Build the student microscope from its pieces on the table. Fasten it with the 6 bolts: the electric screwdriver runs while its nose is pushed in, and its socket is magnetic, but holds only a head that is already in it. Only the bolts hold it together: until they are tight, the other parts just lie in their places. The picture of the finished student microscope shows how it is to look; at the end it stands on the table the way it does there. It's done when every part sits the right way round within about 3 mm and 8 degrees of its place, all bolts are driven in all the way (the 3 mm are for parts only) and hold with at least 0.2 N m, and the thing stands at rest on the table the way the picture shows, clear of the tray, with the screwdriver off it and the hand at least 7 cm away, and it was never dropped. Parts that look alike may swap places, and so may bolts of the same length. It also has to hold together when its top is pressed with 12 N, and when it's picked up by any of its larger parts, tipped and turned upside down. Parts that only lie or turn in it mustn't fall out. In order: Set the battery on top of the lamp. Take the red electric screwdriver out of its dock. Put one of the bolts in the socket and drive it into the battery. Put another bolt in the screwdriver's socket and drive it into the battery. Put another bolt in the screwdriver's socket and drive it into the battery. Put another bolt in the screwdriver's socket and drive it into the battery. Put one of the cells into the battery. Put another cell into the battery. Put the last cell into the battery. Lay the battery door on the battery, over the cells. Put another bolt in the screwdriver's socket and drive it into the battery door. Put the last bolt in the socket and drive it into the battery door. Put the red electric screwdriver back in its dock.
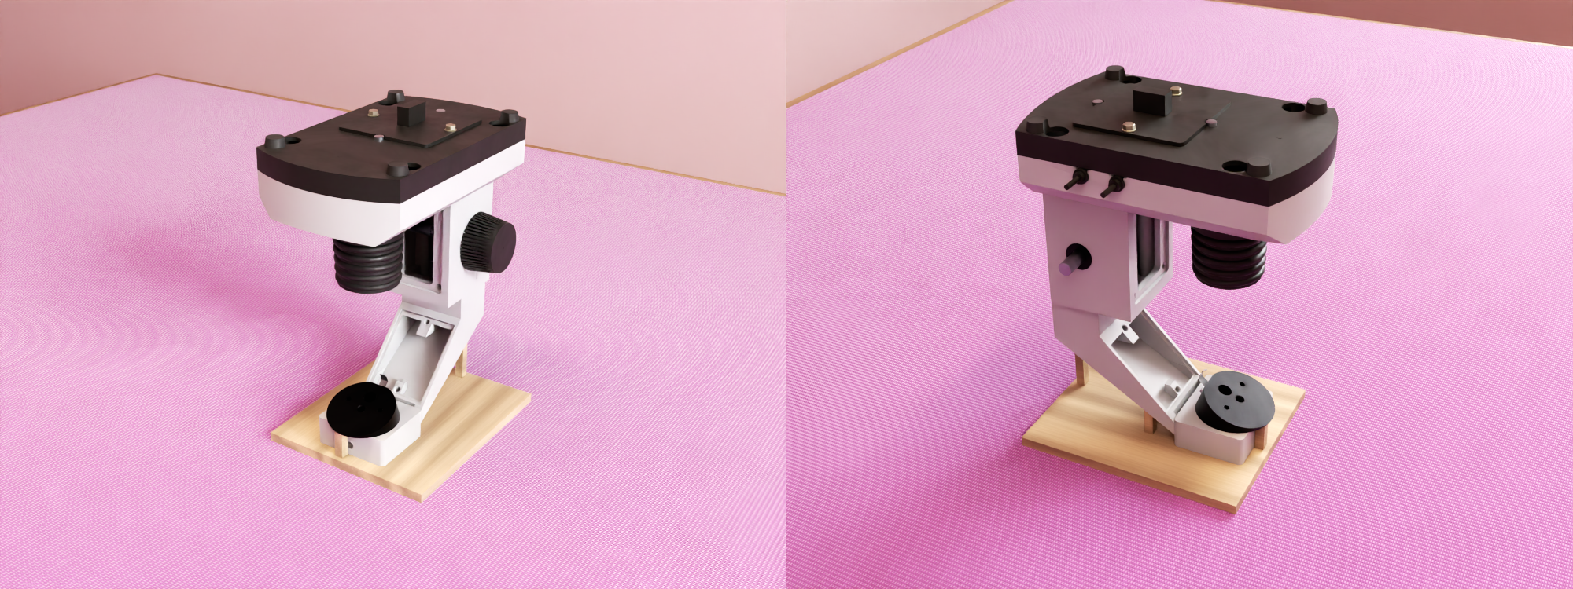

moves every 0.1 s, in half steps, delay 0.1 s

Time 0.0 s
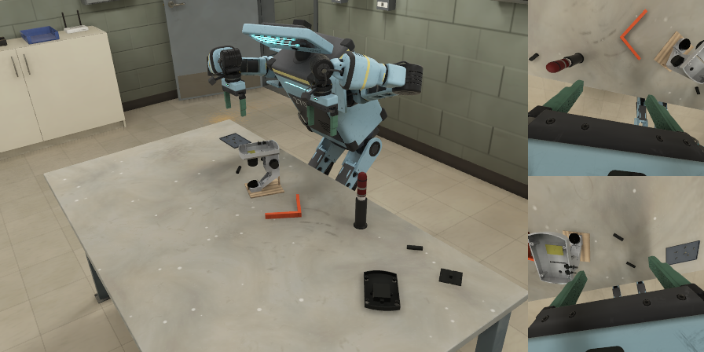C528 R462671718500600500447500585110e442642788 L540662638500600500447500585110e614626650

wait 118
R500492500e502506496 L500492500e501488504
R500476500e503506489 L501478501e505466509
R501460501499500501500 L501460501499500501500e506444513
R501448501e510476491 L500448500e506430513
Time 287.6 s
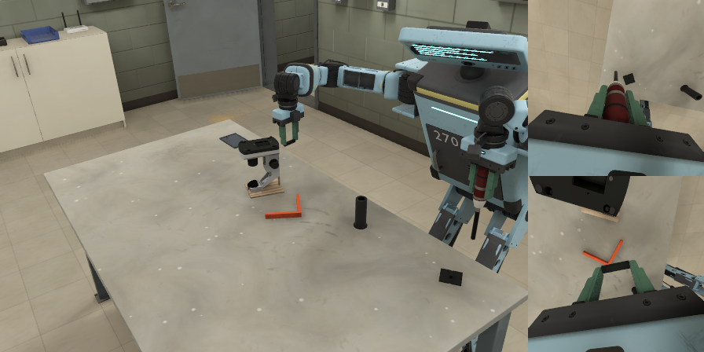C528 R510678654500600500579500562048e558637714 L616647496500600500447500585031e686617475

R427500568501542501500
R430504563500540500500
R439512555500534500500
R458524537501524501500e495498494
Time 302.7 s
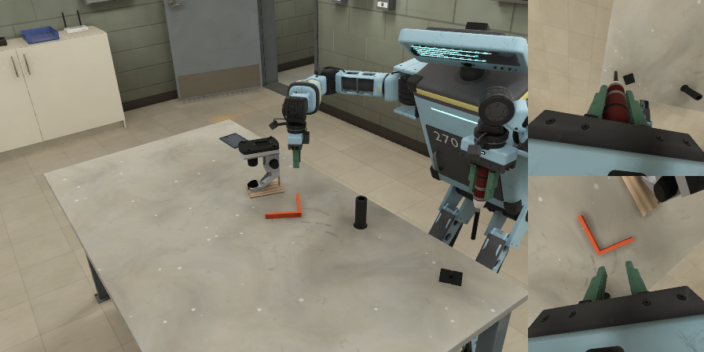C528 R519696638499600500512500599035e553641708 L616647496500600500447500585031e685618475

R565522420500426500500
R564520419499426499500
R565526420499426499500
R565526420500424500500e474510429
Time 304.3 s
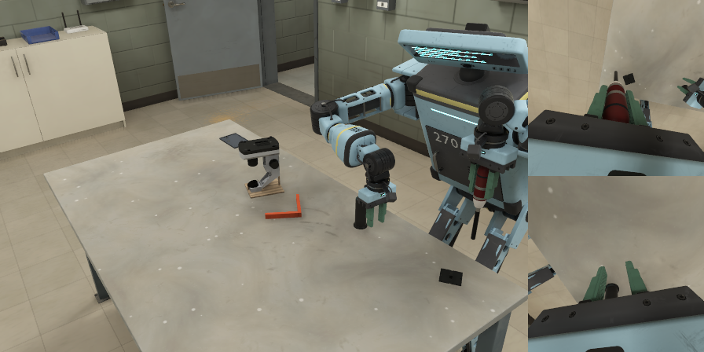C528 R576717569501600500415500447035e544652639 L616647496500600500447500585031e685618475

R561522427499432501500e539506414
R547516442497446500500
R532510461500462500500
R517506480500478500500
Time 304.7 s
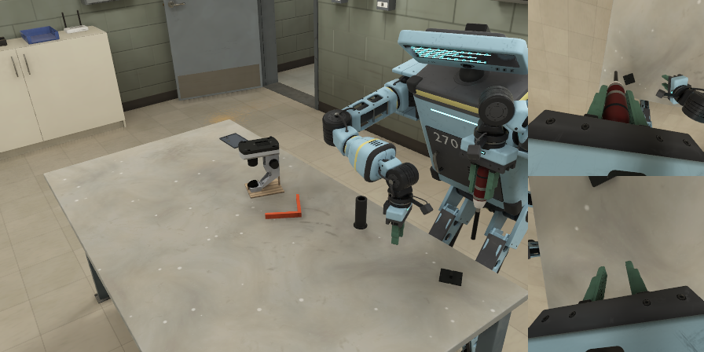C528 R588721554501600500451500413035e552654622 L616647495500600500447500585031e685618475

hold
hold
hold
hold
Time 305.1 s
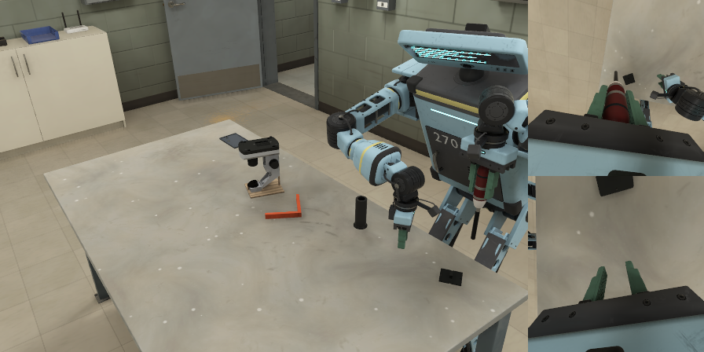C528 R591722552501600500459500409035e554655619 L616647496500600500447500585031e685618475

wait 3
B498504500
B496510500
B493518500
B491524500
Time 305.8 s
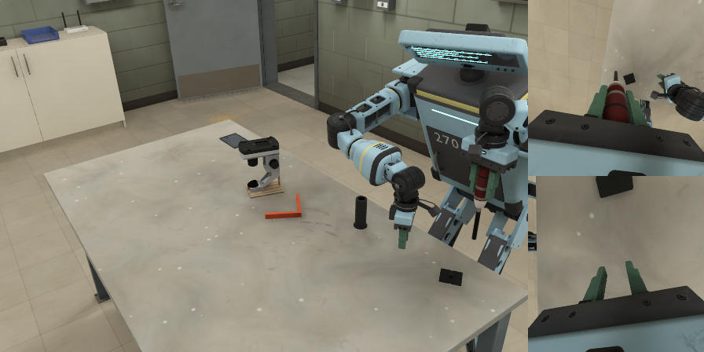C528 R592722551501600500459500409035e555655618 L617647495501600500447500585031e687618474

B489528500
B487531500
B486534500
B486535500
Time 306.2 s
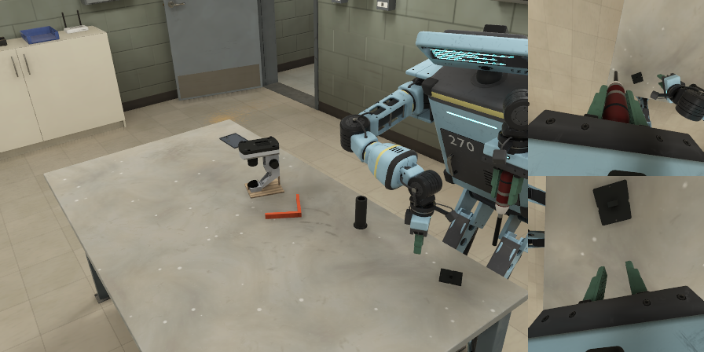C528 R602722543501600500459500409035e565655610 L627647487500600500447500585031e697618467

B487533500
B488530500
B489526500
B491521500
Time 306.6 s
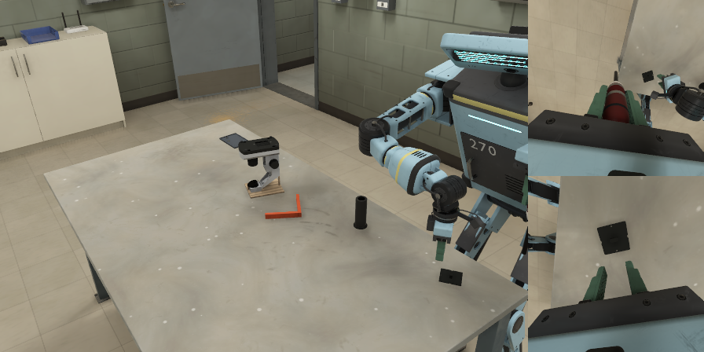C528 R615722534501600500459500409035e578655601 L640647478500600501447500585031e709618458

B494515500
B497509500
hold
hold
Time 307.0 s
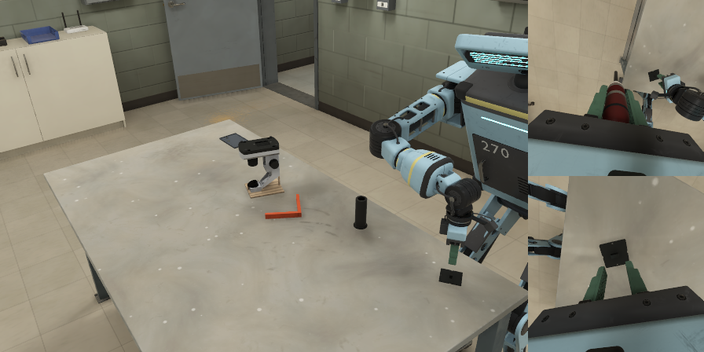C528 R621722529500600500459500409035e584655597 L646647473500600501447500585031e716618453

hold
hold
hold
hold
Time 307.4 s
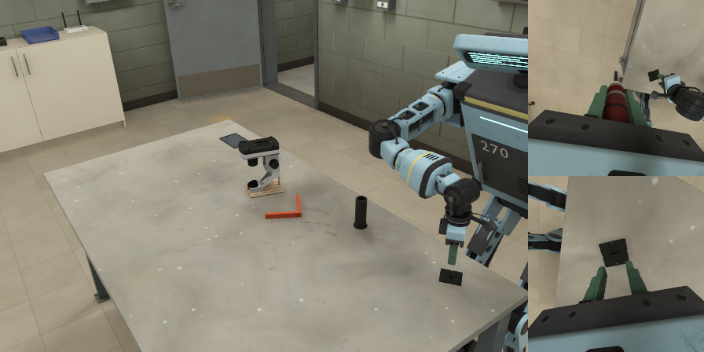C528 R621722530501600500459500409035e584655597 L646647474500600500447500585031e715618453

hold
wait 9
R500502500
R501512501
R501522501
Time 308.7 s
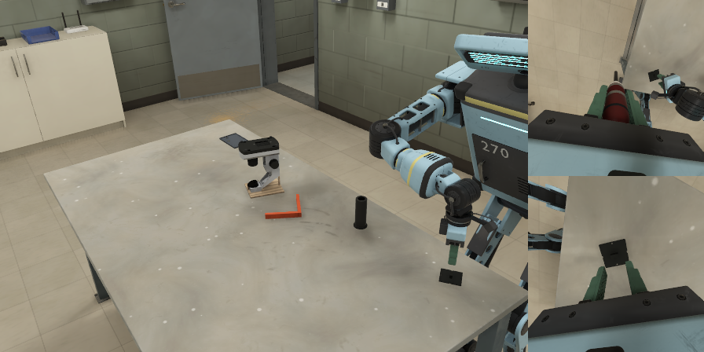C528 R621722530501600500459500409035e584655597 L646647474500600500447500585031e715618453

R501534499
R501542499
R501536501501500501500
R500522500
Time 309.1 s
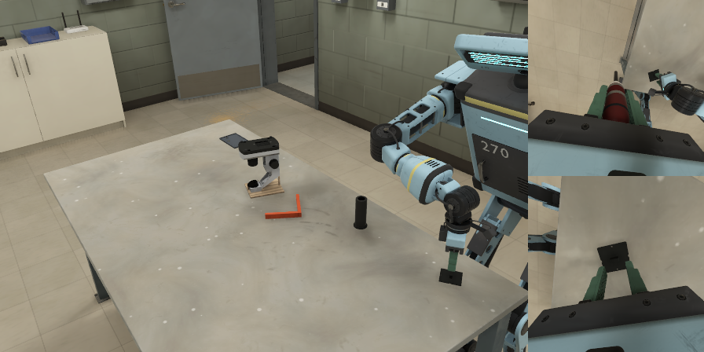C528 R621729530501600500459500409035e585659596 L646647474500600500447500585031e715618453

R500512500
hold
hold
hold
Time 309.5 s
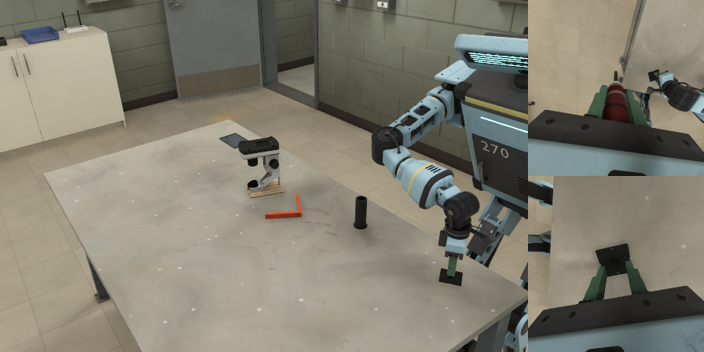C528 R621732530500600500459500409035e586661596 L646647474500600500447500585031e715618453

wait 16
R500502500500500500496
R501506501
R503510500497500500496
R503512500
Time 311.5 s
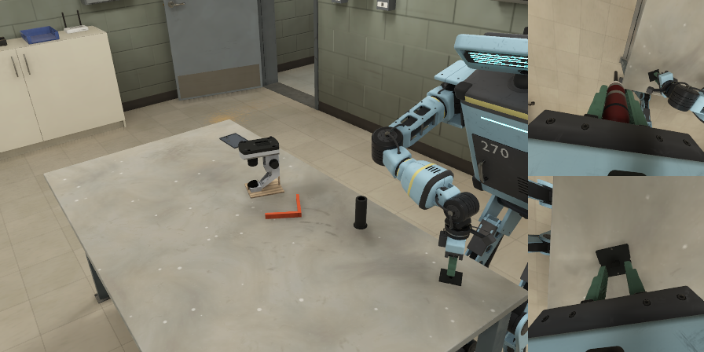C528 R621733530500600500459500409028e586661596 L646647474500600500447500585031e715618453

R501512501500502500500
R501512501
R501512501
R501512501
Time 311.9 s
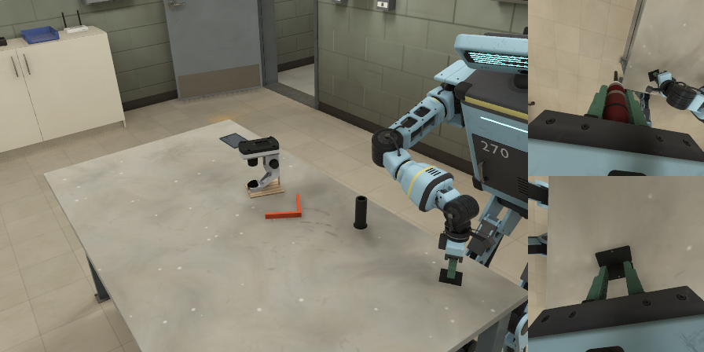C528 R622736530500600500458500409028e586663596 L646647474500600500447500585031e715618453

R501510501
R500510500
R500510500
R500510500
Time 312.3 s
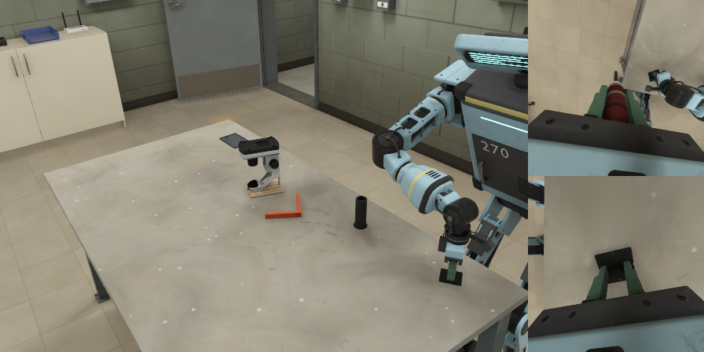C528 R622738530500600500458500409028e587664596 L646647474500600500447500585031e715618453

R500510500
R500500500
hold
hold
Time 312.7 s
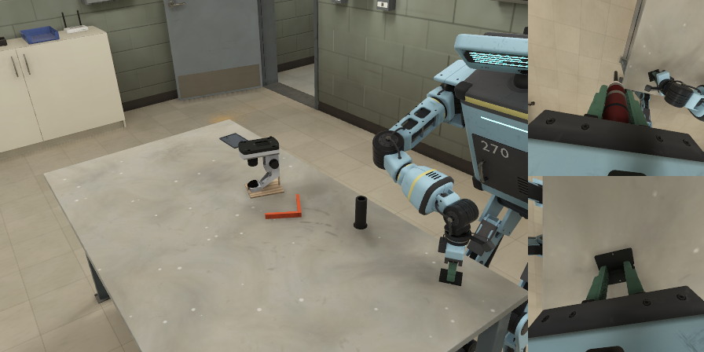C528 R622739530500600500458500409028e587665596 L646647474500600500447500585031e715618453

hold
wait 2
R500500500500500500494
hold
R500500500500500500494
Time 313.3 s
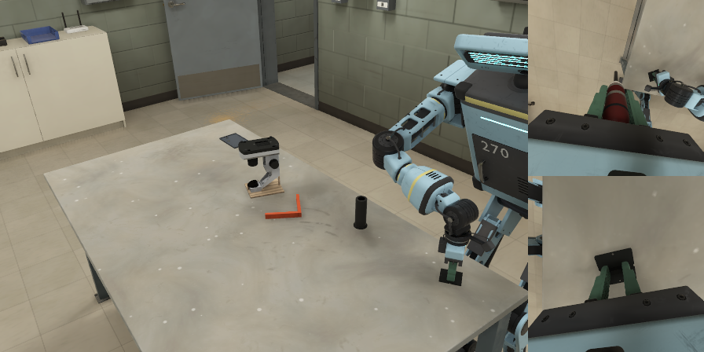C528 R622739530500600500458500409022e587665596 L646647474500600500447500585031e715618453

hold
R500500500500500500494
hold
R500500500500500500494
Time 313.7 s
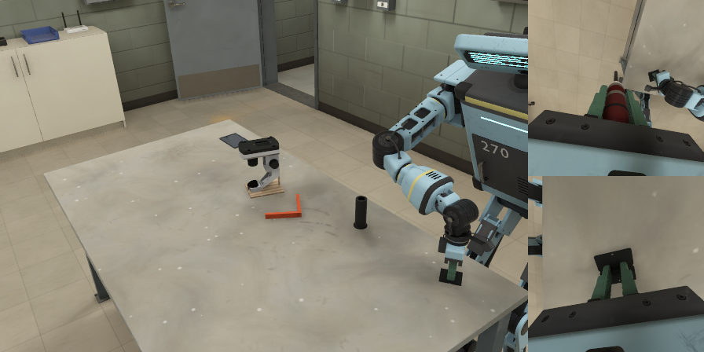C528 R622739530500600500458500409017e587665596 L646647474500600500447500585031e715618453

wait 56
R500492500
R500482500
R499466499500504500500
R495450497500510500500
R486432491500520500500
